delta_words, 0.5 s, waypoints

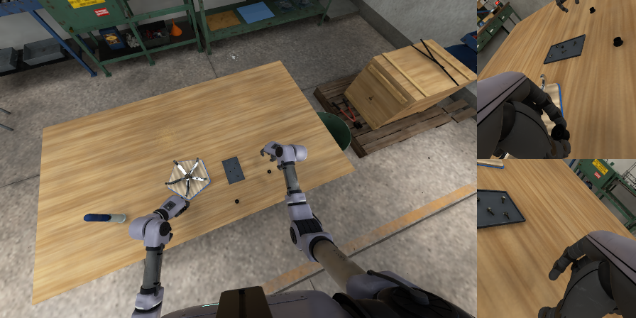R 163 831 336, 0 100 0, -73 0 69, 21, tips 15 21 125, 23 71 125, 5 44 74, -11 40 66, -27 37 60. L -261 801 57, 1 100 0, -52 0 -85, 5, tips 14 -32 124, 22 -59 125, 5 -45 65, -12 -41 58, -28 -39 53. Base. Camera 890, 0 93 36, 100 0 0

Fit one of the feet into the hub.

R right 0 close 1t500501500i500500500m500500500r500501500l500501499 L left 58 up 28 away 53 ccw 32 tipleft 1 close 5t501494499i500504499m500501500r500500500l500500500
